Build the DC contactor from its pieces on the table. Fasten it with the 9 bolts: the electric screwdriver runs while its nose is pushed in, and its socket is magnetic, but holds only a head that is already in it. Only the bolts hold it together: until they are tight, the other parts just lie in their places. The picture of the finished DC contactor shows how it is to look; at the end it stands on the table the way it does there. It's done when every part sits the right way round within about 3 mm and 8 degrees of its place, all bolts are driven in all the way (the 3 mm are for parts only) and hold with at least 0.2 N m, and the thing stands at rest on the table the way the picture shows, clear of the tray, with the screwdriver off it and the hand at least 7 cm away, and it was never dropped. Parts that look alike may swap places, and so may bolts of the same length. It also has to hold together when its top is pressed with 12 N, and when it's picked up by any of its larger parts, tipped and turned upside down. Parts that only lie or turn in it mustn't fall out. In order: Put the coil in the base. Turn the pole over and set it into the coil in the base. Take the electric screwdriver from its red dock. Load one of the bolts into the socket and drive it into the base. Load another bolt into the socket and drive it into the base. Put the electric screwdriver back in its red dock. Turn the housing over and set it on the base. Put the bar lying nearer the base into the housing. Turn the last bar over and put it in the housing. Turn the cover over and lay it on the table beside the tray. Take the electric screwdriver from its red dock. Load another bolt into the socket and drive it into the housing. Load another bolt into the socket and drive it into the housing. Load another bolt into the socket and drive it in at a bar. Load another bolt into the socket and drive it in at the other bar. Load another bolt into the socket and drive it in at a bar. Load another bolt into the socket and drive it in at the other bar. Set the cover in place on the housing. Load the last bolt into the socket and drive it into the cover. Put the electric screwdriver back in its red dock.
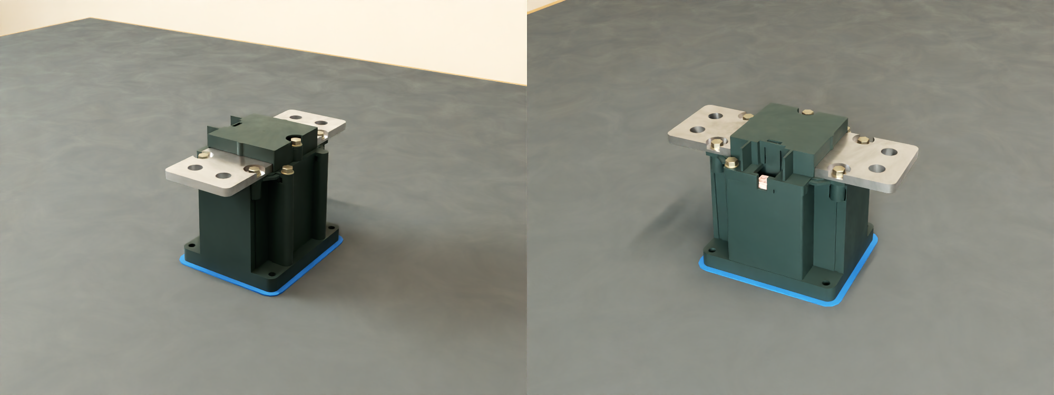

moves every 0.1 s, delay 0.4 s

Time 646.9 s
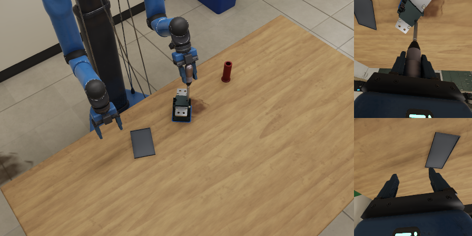C554 R429807451511598482587499549079e388773529 L512781499520588457592499540039e475772586

L499501501
L499501501
hold
L499500500
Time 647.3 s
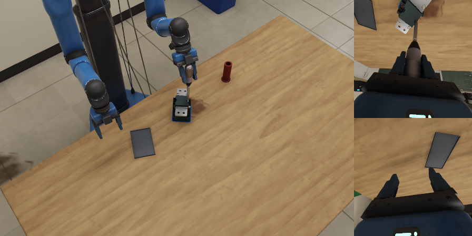C554 R429807451511598482587499549079e388773529 L512782499520588457592499540039e475772587

L500500500
L500500500
hold
hold
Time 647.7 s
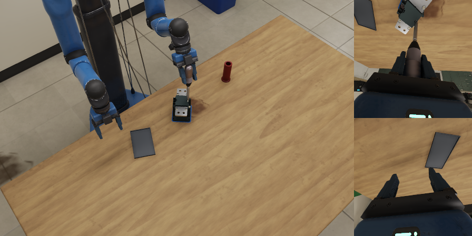C554 R429807451511598482587499549079e388773529 L512782499520588457592499540039e475772587

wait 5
L499501500
L499503500
L499504501
L500503501
L500503501
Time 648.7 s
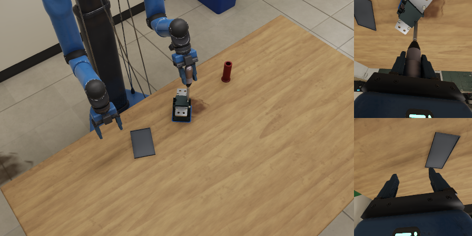C554 R429807451511598482587499549079e388773529 L512783499520588457592499540039e475772587

L500504500500500501500
L500504500
L500504500
L500505500
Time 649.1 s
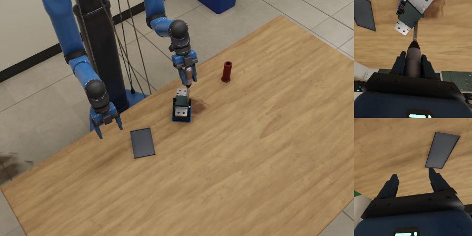C554 R429807451511598482587499549079e388773529 L512784499520588457592499540039e474772588

L500506500
hold
hold
hold
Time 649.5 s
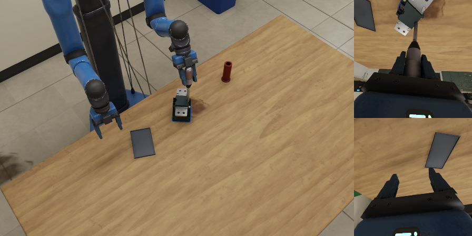C554 R429807451511598482587499549079e388773529 L512785499520588457592499540039e474772588

L500505500
hold
hold
L500505500
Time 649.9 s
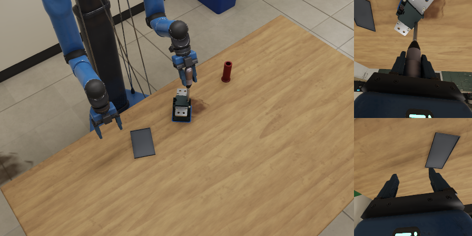C554 R429807451511598482587499549079e388773529 L512785499520588457592499540039e474772589

hold
L499505500
hold
hold
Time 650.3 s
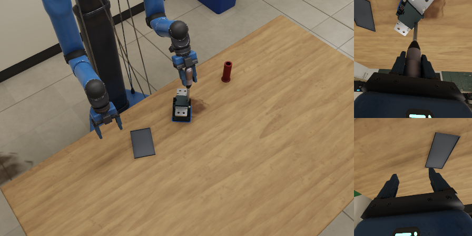C554 R429807451511598482587499549079e388773529 L512785499520588457592499540039e474772589

hold
L500505500
hold
hold
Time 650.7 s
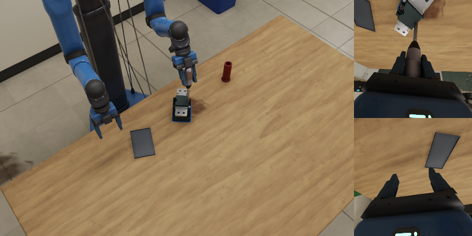C554 R429807451511598482587499549079e388773529 L512786499520588457592499540039e474772589

hold
hold
hold
hold
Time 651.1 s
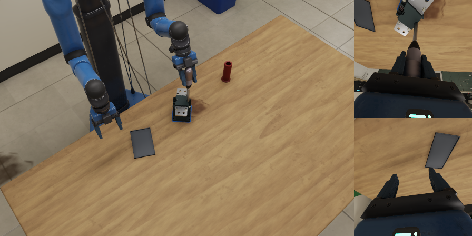C554 R429807451511598482587499549079e388773529 L512786499520588457592499540039e474772589

hold
L500505500
hold
hold
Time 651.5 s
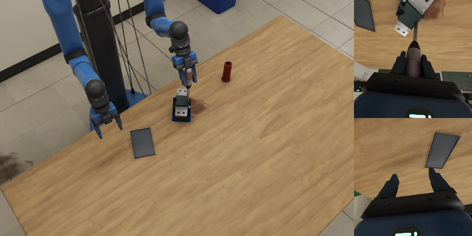C554 R429807451511598482587499549079e388773529 L512786499520588457592499540039e474772589

L499504500
L499505500
hold
hold
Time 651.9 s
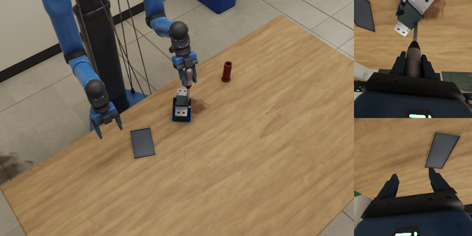C554 R429807451511598482587499549079e388773529 L512786499520588457592499540039e474772589

hold
hold
hold
L500505500
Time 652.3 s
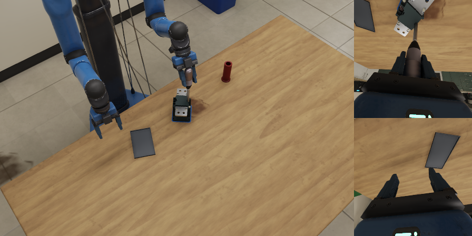C554 R429807451511598482587499549079e388773529 L512786499520588457592499540039e474772589

hold
hold
hold
hold
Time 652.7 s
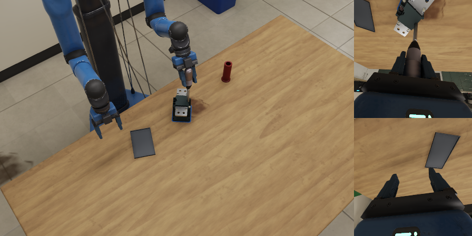C554 R429807451511598482587499549079e388773529 L512786499520588457592499540039e474772589

hold
hold
hold
hold
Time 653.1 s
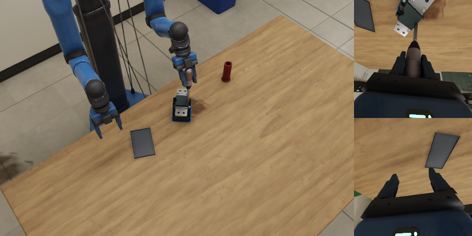C554 R429807451511598482587499549079e388773529 L512787499520588457592499540039e474772589

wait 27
L499504500
L499503500
L499500500
L500496500
L500491500
L500484500
L504478506500498500500
L510479513500495500500
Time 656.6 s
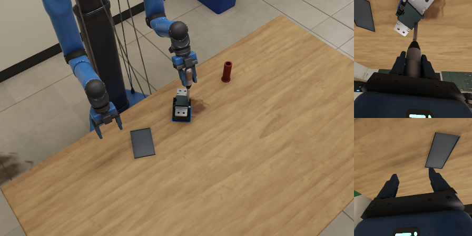C554 R429807451511598482587499549079e388773529 L512786499520588457592499540039e474772589

L518484521499493500500
L526490528499490499500
L531494533500488499500
L532496535500487500500
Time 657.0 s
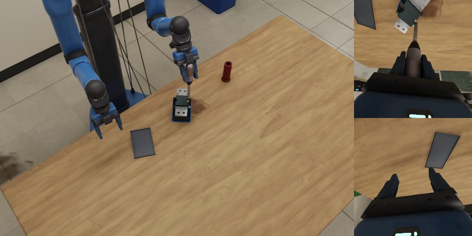C554 R429807451511598482587499549079e388773529 L514779500520588458591499542039e475772586

L532496535500486500500
L533496535500485499500
L533497535501485499500
L532497535501486500500
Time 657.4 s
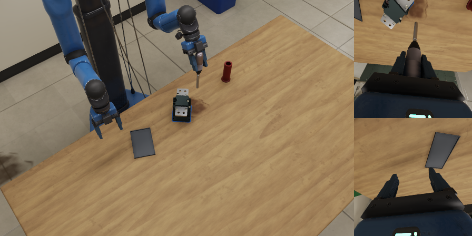C554 R429807451511598482587499549079e388773529 L526775513527588460583499556039e476772589

L532497535500486500500
L531496536500485500500
L531496536501485500500
L532497535501485500500
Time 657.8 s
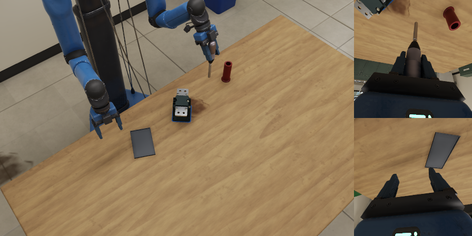C554 R429807451511598482587499549079e388773529 L540774528535588468569499573039e477772593

L531500532501487500500
L527502528501489500500
L518507520501492500500
L510511512500495499500
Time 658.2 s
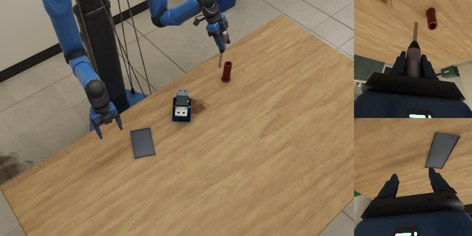C554 R429807451511598482587499549079e388773529 L555773544541588476551500586039e480772593

L504511506500497499500
L500507502
L499504500
hold
